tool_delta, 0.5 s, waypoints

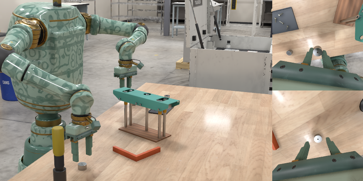R -181 582 1278, 0 100 0, -58 0 -82, 56. L -45 505 1860, 1 100 0, -71 1 -70, 30. Base. Camera 635, 0 26 97, 100 -1 0

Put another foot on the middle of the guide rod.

R500500500 L540538405500500569490 B500500500
